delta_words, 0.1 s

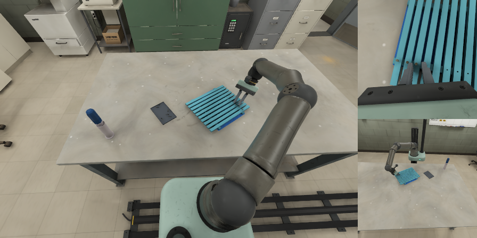R 356 631 569, -36 84 -40, -75 0 66, 20. Base. Camera 671, 0 82 57, 100 0 0

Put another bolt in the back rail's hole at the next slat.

R open 1
